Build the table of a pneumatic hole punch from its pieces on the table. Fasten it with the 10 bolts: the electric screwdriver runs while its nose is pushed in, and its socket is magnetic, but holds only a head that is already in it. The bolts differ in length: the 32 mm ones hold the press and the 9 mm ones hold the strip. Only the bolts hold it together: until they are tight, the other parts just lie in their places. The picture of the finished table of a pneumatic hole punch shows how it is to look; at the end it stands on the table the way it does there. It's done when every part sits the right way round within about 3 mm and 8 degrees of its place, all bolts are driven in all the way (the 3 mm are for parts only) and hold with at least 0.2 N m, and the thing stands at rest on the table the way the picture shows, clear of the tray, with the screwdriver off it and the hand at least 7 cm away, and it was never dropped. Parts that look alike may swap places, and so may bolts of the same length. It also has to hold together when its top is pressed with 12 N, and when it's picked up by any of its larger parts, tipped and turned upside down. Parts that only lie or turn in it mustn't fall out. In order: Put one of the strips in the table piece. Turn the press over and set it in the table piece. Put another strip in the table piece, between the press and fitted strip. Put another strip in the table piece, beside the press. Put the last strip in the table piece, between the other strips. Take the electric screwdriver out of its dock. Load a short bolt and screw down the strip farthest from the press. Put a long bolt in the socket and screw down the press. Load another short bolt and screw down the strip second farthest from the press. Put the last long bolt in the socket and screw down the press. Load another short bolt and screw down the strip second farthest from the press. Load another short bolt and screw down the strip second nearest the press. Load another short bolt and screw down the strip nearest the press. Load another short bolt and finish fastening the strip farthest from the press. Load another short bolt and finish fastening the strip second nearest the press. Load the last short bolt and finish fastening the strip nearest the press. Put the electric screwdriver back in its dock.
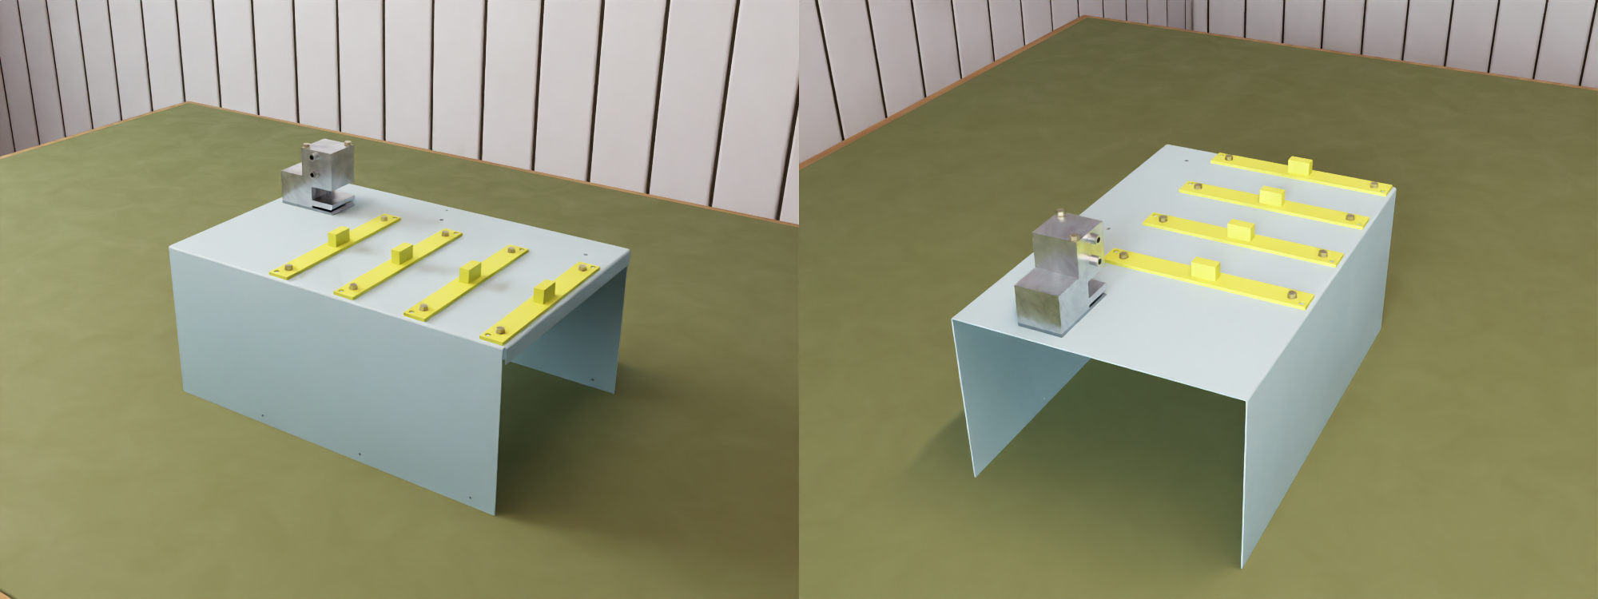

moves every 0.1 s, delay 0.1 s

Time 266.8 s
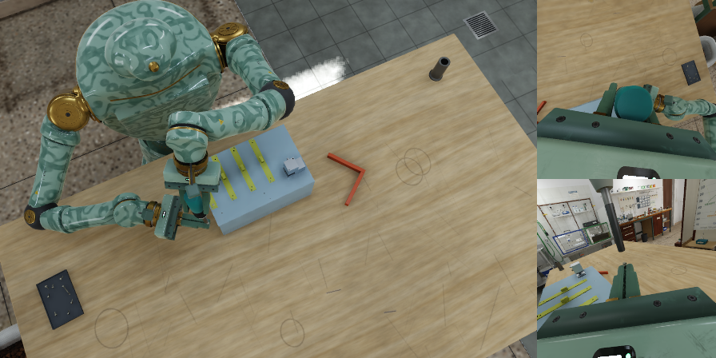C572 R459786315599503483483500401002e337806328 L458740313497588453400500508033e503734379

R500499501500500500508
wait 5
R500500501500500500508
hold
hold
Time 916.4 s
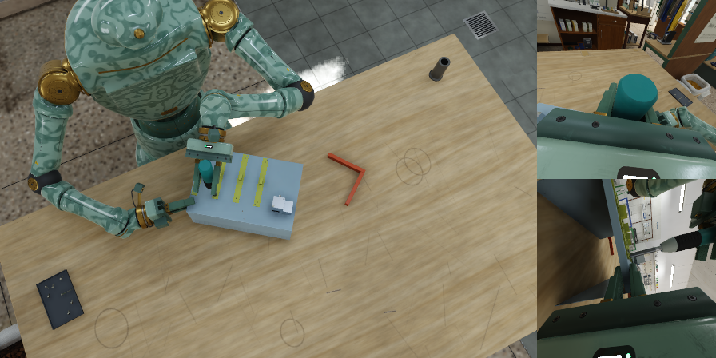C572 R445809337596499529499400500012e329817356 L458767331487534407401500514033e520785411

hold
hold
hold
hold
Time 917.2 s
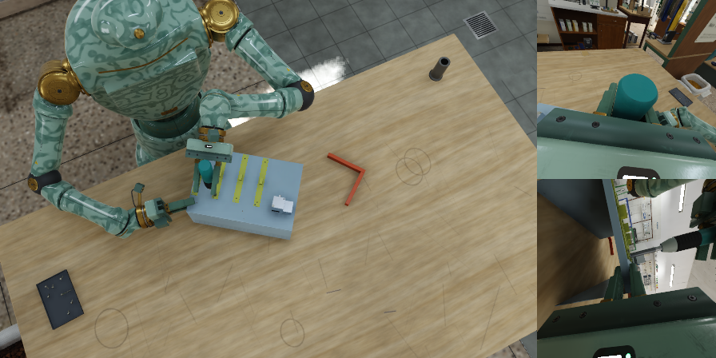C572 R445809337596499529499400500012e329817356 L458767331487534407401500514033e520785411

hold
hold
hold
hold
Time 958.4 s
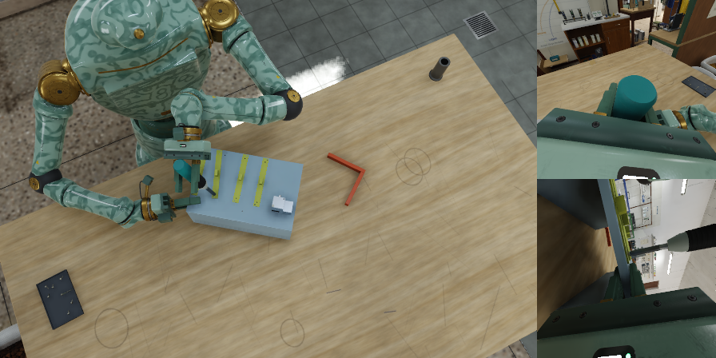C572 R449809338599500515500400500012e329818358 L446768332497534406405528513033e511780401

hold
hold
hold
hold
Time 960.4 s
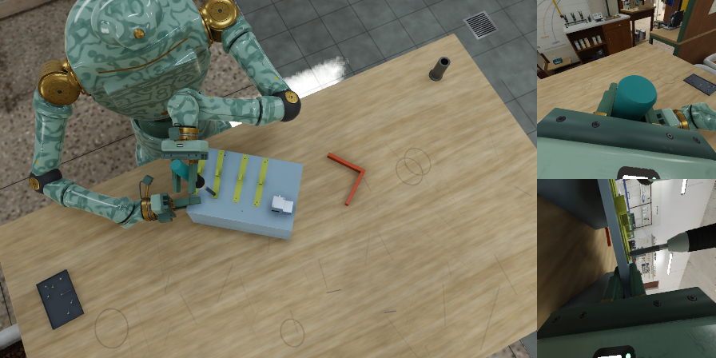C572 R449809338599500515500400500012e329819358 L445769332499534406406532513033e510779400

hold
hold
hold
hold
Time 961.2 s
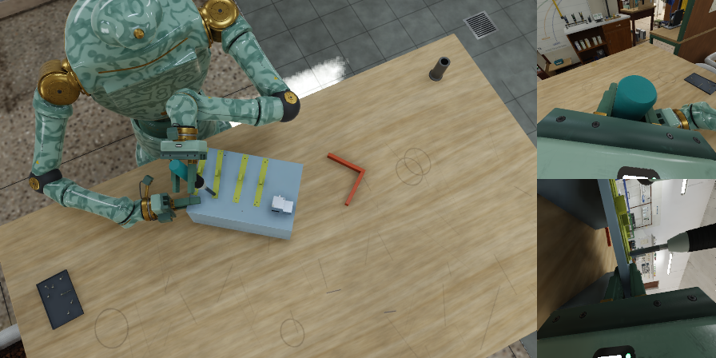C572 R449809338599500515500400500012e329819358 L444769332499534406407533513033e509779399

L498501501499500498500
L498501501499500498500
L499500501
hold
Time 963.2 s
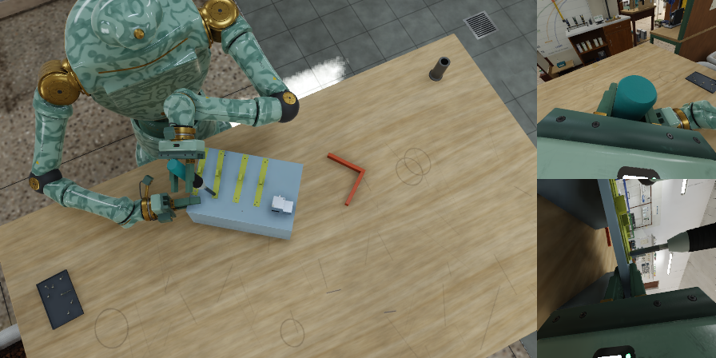C572 R449809338599500515500400500012e329819358 L443769332500533406407536512033e509778399

hold
hold
hold
hold
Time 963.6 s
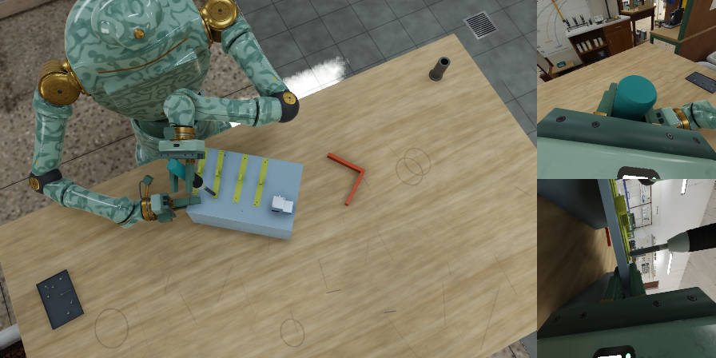C572 R449809338599500515500400500012e329819358 L443769332500533406407536512033e509778399

hold
hold
hold
hold
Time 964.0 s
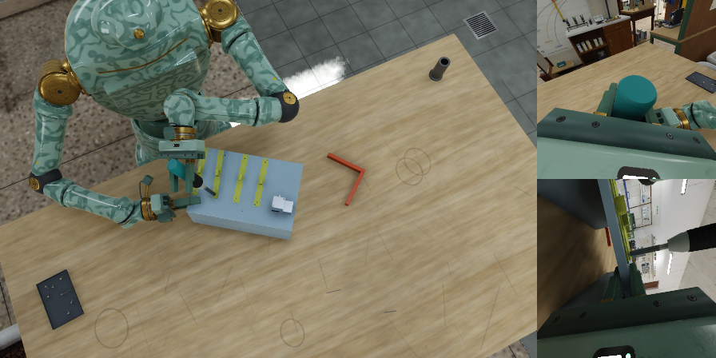C572 R449809338599500515500400500012e329819358 L443769332500533406407536512033e509778399

hold
hold
hold
hold
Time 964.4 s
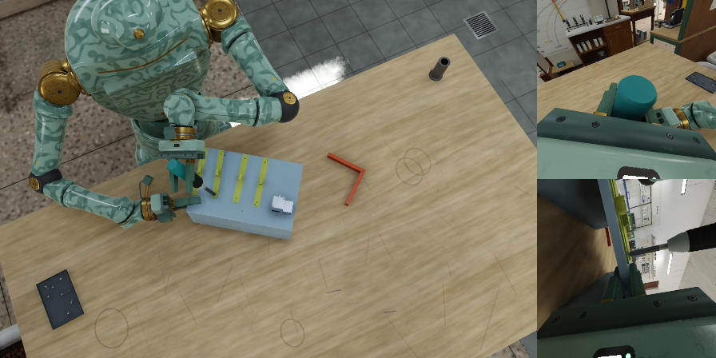C572 R449809338599500515500400500012e329819358 L443769332500533406407536512033e509778399

hold
hold
hold
hold
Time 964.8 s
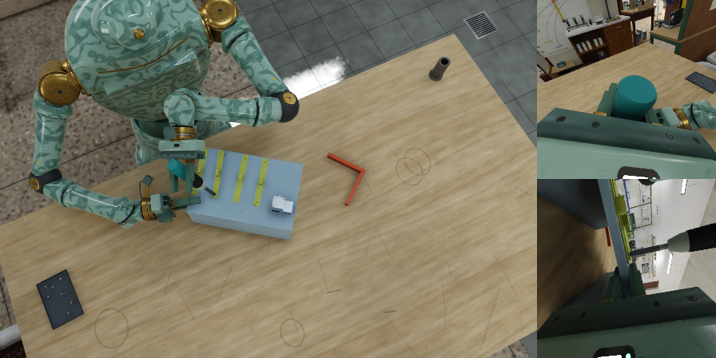C572 R449809338599500515500400500012e329819358 L443769332500533406407536512033e509778399

hold
hold
hold
hold
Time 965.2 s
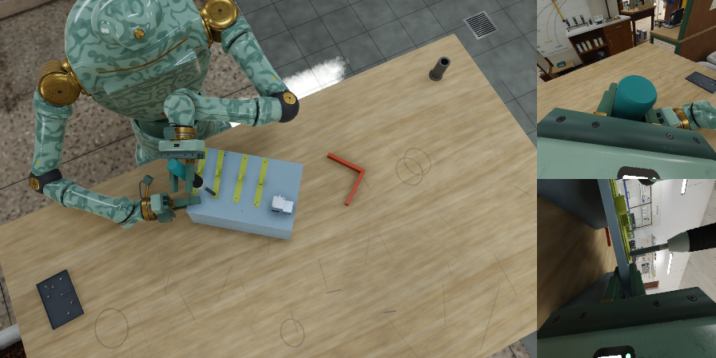C572 R449809338599500515500400500012e329819358 L443769332500533406407536512033e509778399

hold
hold
hold
hold
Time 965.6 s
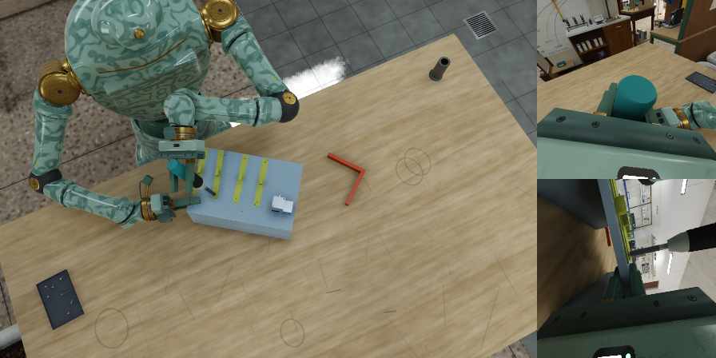C572 R449809338599500515500400500012e329819358 L443769332500533406407536512033e509778399

hold
hold
hold
hold
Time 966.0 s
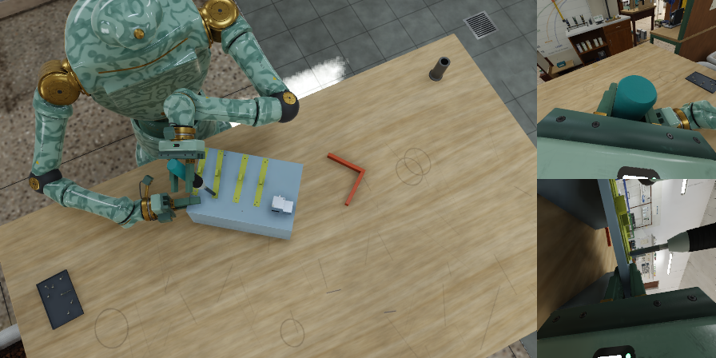C572 R449809338599500515500400500012e329819358 L443769332500533406407536512033e509778399

hold
hold
hold
hold
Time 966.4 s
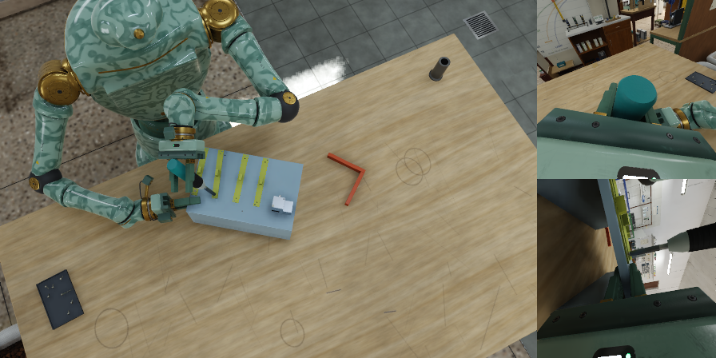C572 R449809338599500515500400500012e329819358 L443769332500533406407536512033e509778399

hold
hold
hold
hold
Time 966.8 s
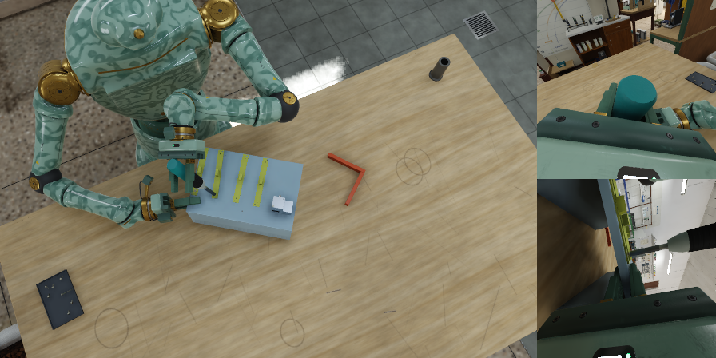C572 R449809338599500515500400500012e329819358 L443769332500533406407536512033e509778399

hold
hold
hold
hold
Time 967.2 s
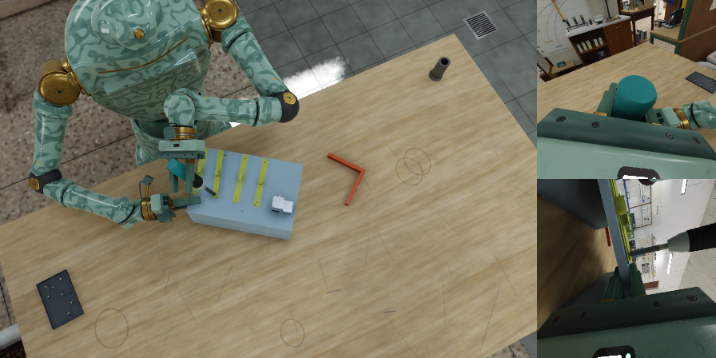C572 R449809338599500515500400500012e329819358 L443769332500533406407536512033e509778399

hold
hold
hold
hold
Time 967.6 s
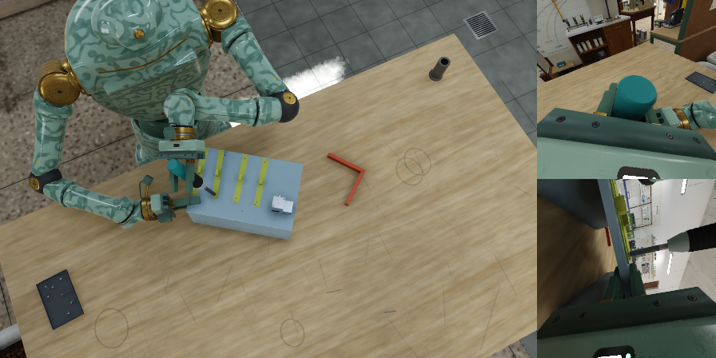C572 R449809338599500515500400500012e329819358 L443769332500533406407536512033e509778399

hold
hold
hold
hold
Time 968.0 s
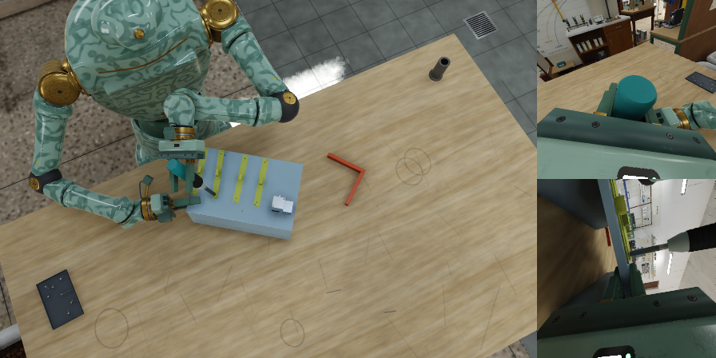C572 R449809338599500515500400500012e329819358 L443769332500533406407536512033e509778399

hold
hold
L500499500501500500500
L499497500
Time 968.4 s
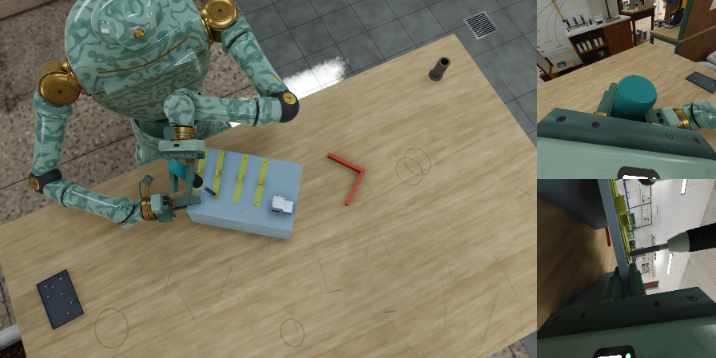C572 R449809338599500515500400500012e329819358 L443769332500533406407536513033e509778398

L499495500
L499495501
L499496500
L499497500
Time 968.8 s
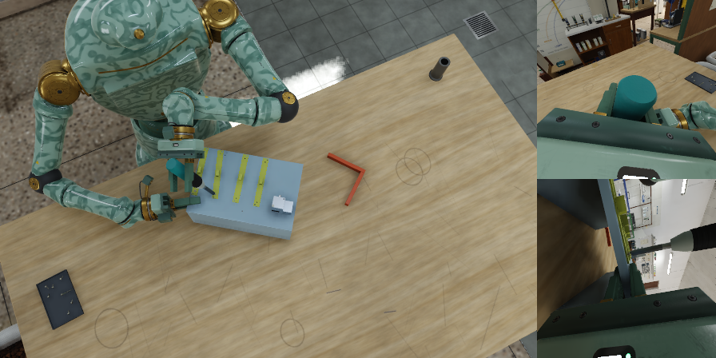C572 R449809338599500515500400500012e328819358 L443768332500534406407536513033e508778398

L499497500
hold
L500499500
hold
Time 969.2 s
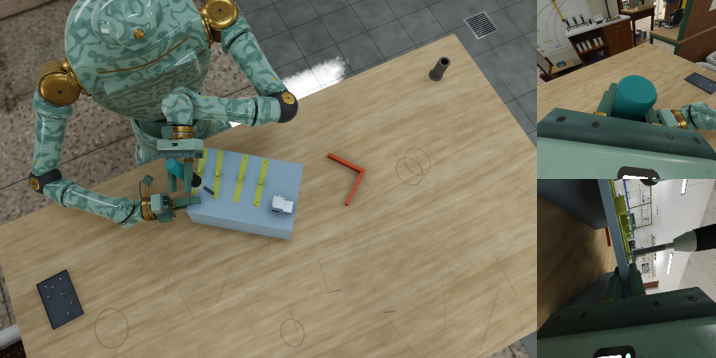C572 R449809338599500515500400500012e328819358 L442767332500534406407536513033e508777398

hold
hold
hold
hold
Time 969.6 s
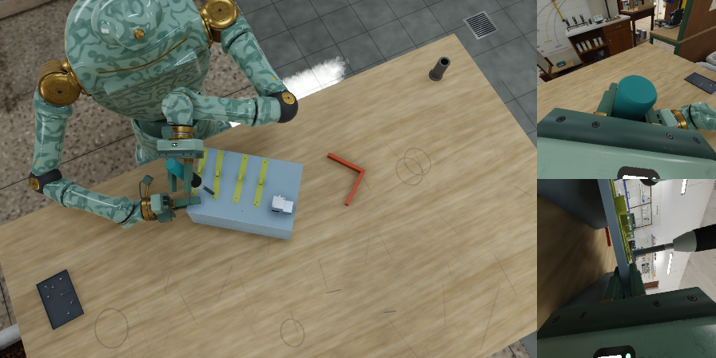C572 R449809338599500515500400500012e328819358 L442767332500534406407536513033e508777398

hold
hold
hold
hold
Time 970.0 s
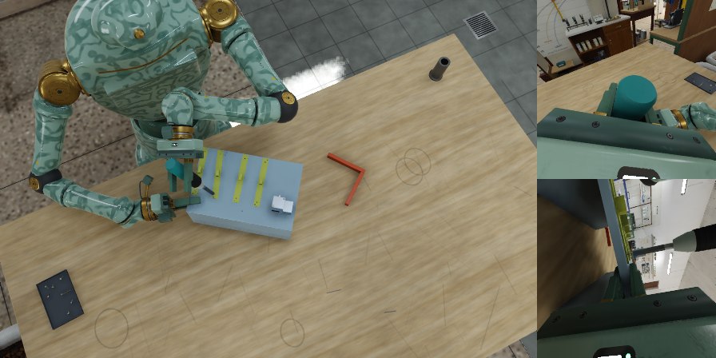C572 R449809338599500515500400500012e328819358 L442767332500534406407536513033e508777398

hold
hold
hold
hold
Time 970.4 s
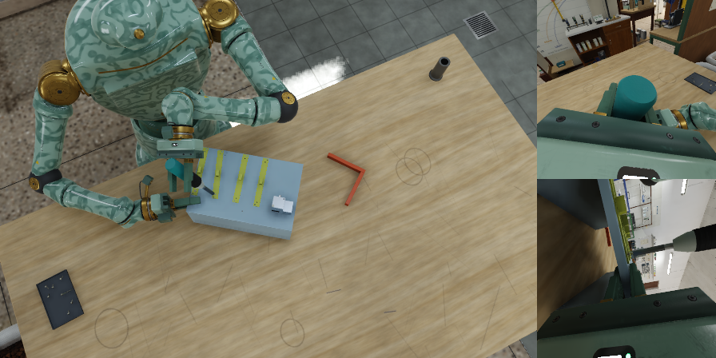C572 R449809338599500515500400500012e328819358 L442767332500534406407536513033e508777398

hold
hold
hold
hold
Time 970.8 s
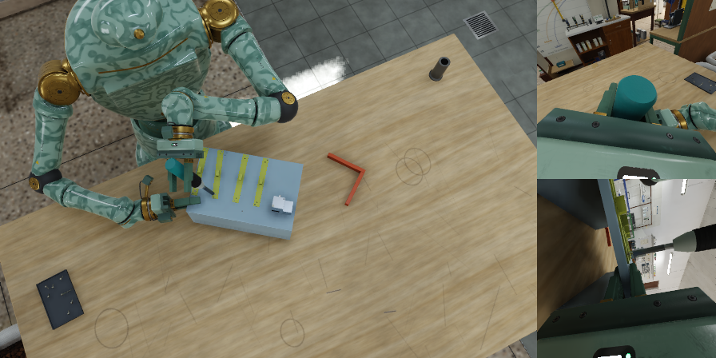C572 R449809338599500515500400500012e328819358 L442767332500534406407536513033e508777398

hold
hold
hold
hold
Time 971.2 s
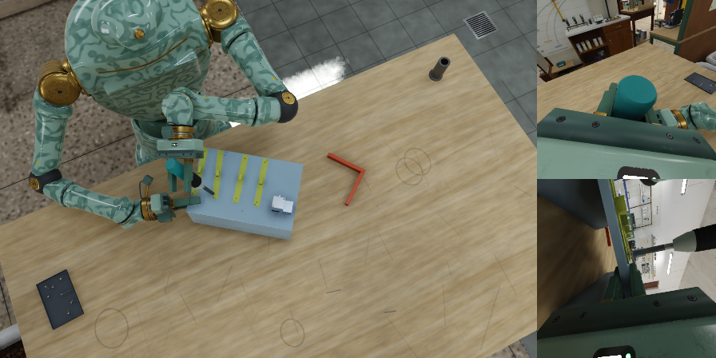C572 R449809338599500515500400500012e328819358 L442767332500534406407536513033e508777398

hold
hold
hold
hold
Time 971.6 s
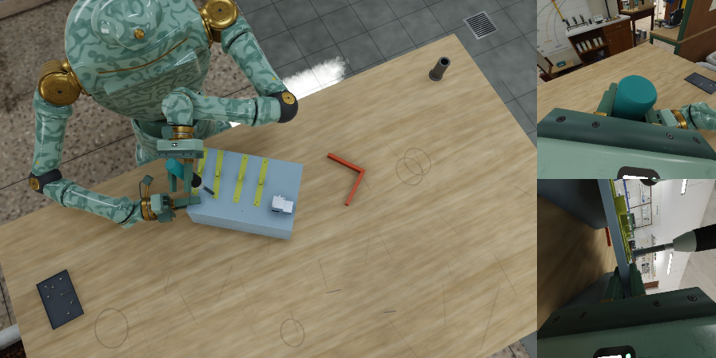C572 R449809338599500515500400500012e328819358 L442767332500534406407536513033e508777398

hold
hold
hold
hold
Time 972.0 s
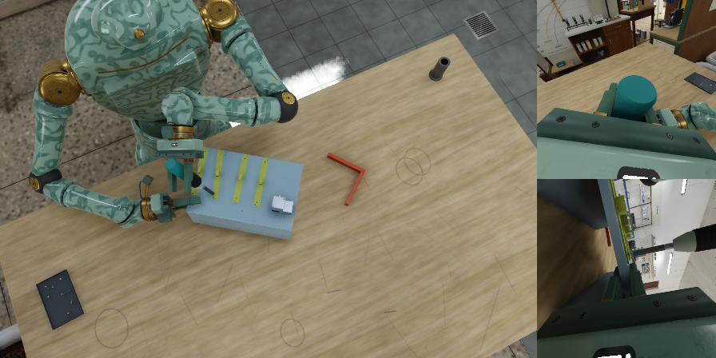C572 R449809338599500515500400500012e328819358 L442767332500534406407536513033e508777398

hold
hold
hold
hold
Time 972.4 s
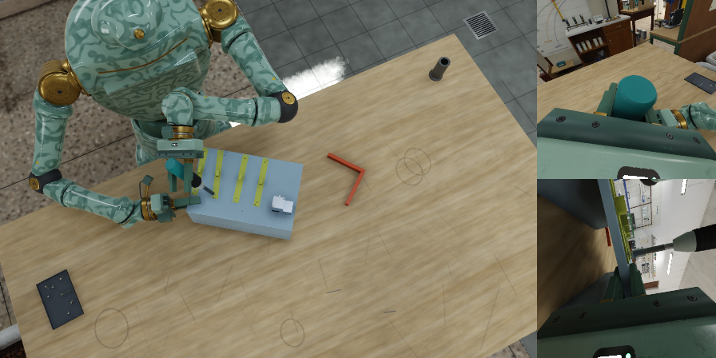C572 R449809338599500515500400500012e328819358 L442767332500534406407536513033e508777398

hold
hold
hold
hold
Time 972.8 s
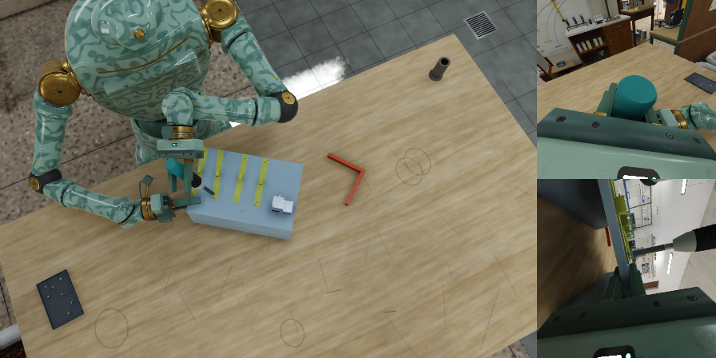C572 R449809338599500515500400500012e328819358 L442767332500534406407536513033e508777398

hold
hold
hold
hold
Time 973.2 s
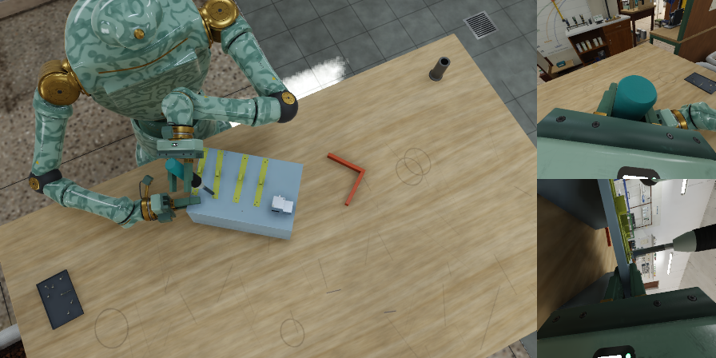C572 R449809338599500515500400500012e328819358 L442767332500534406407536513033e508777398

hold
hold
hold
hold
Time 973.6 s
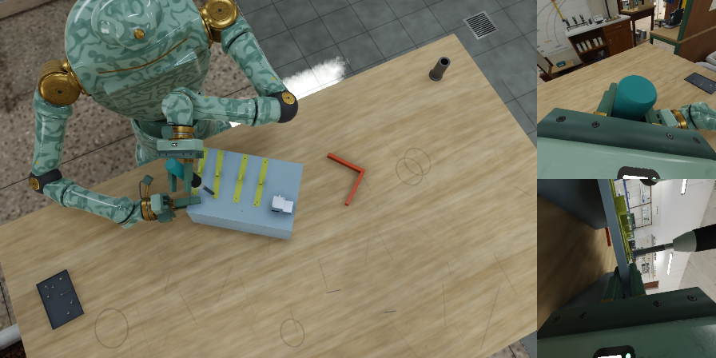C572 R449809338599500515500400500012e328819358 L442767332500534406407536513033e508777398

hold
hold
hold
hold
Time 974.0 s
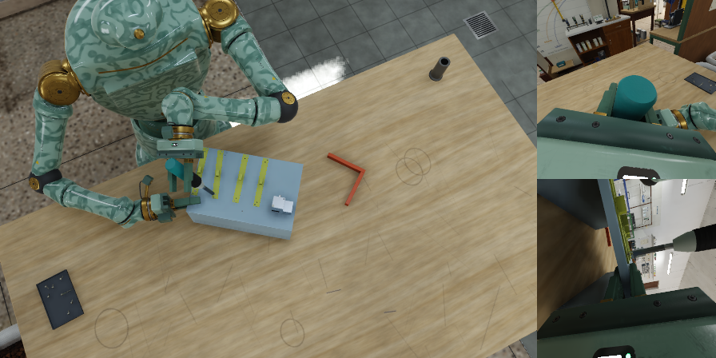C572 R449809338599500515500400500012e328819358 L442767332500534406407536513033e508777398

hold
hold
hold
hold
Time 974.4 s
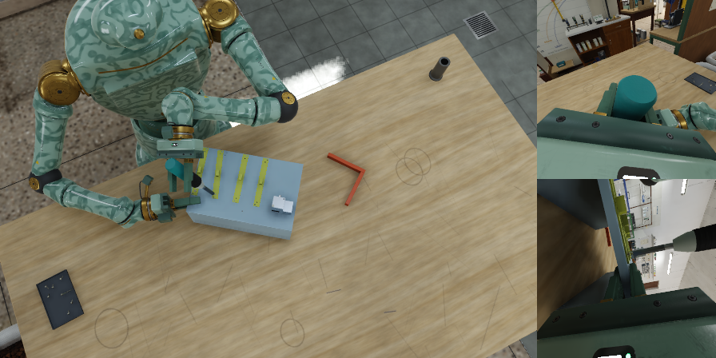C572 R449809338599500515500400500012e328819358 L442767332500534406407536513033e508777398

hold
hold
hold
hold
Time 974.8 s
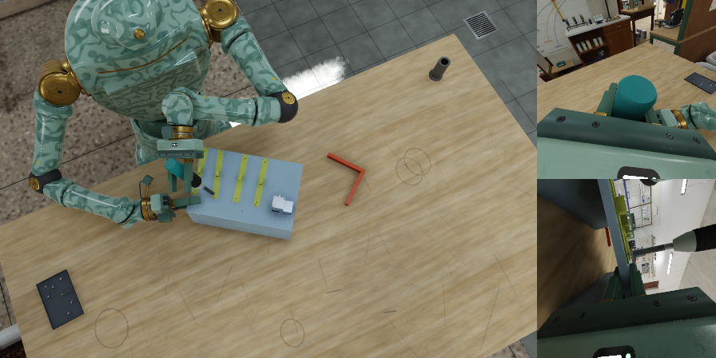C572 R449809338599500515500400500012e328819358 L442767332500534406407536513033e508777398

hold
hold
hold
hold
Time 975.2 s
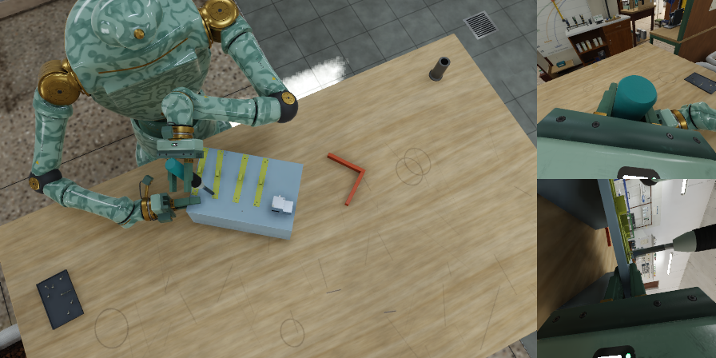C572 R449809338599500515500400500012e328819358 L442767332500534406407536513033e508777398

hold
hold
hold
hold
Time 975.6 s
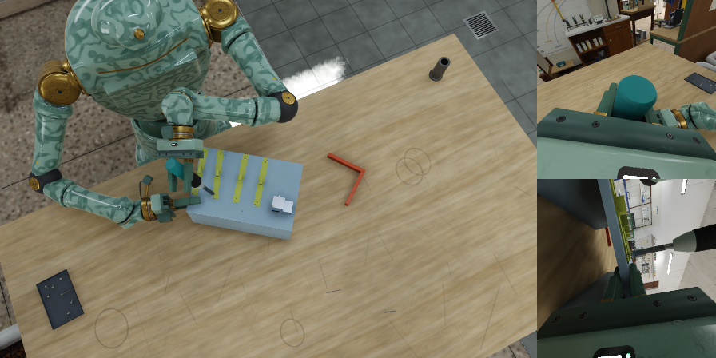C572 R449809338599500515500400500012e328819358 L442767332500534406407536513033e508777398

hold
hold
hold
hold
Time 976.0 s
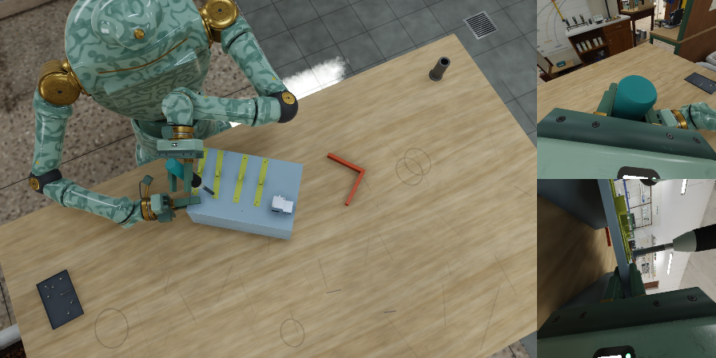C572 R449809338599500515500400500012e328819358 L442767332500534406407536513033e508777398

hold
hold
hold
hold
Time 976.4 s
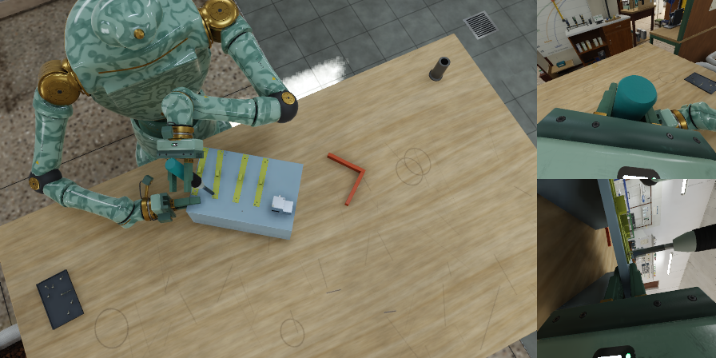C572 R449809338599500515500400500012e328819358 L442767332500534406407536513033e508777398

hold
hold
hold
hold
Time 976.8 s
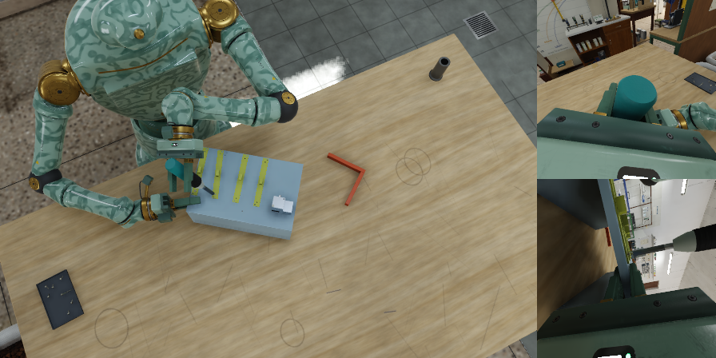C572 R449809338599500515500400500012e328819358 L442767332500534406407536513033e508777398

hold
hold
L499497500
L499495501
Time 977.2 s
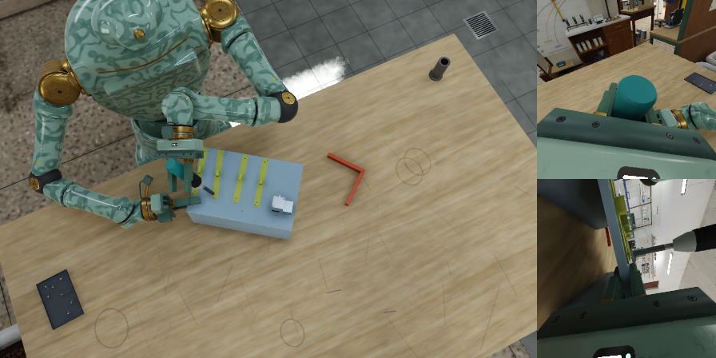C572 R449809338599500515500400500012e328819358 L442767332500534406407536513033e508777398

L502493501501500501500
L509492499502500505500
L515492497502500509500
L517492497502500512500
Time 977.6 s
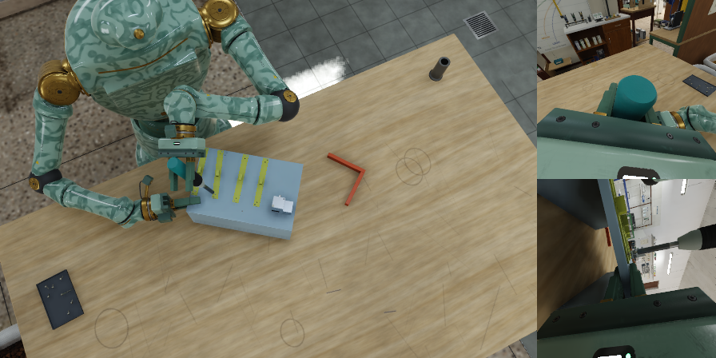C572 R449809338599500515500400500012e328819358 L445764332498535406406530513033e509776398

L518492497502499512500
L519492497502500512500
L518492497502500511500
L516493497502500510500
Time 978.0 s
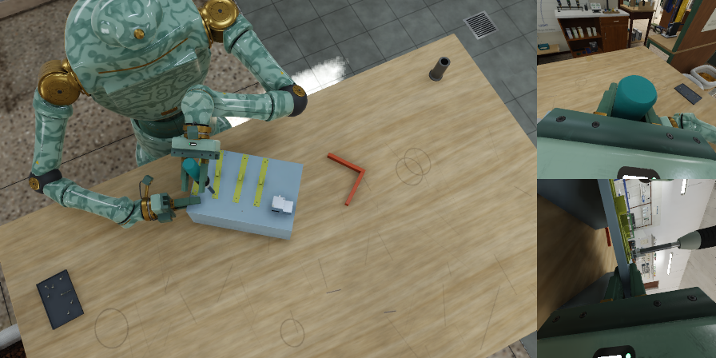C572 R449809338599500515500400500012e328819358 L453762330492537408402512514033e514778403

L511495498502500508500
L507497500501500505500
L504498500
L502499500500500501500
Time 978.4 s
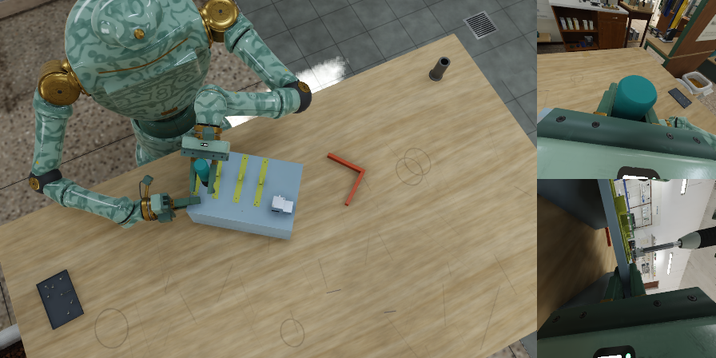C572 R449809338599500515500400500012e328819358 L457760330488538408401502514033e518779406

hold
hold
hold
hold
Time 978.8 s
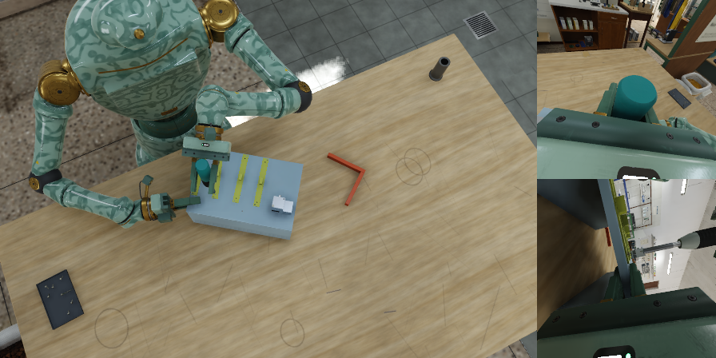C572 R449809338599500515500400500012e328819358 L457760329488538408401501514033e518780407

L500499501501500500500
hold
L500499500
hold
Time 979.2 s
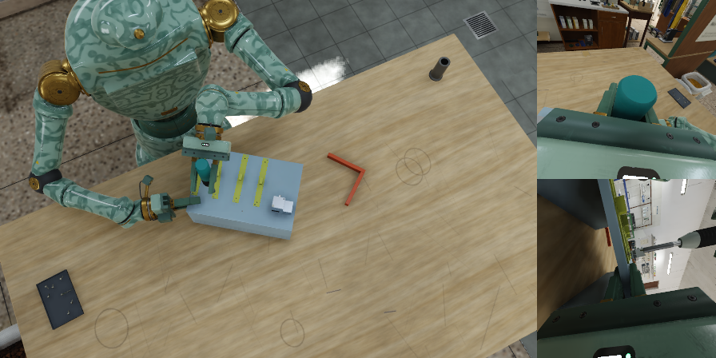C572 R449809338599500515500400500012e328819358 L457760329488538408401501514033e518779407

hold
hold
hold
hold
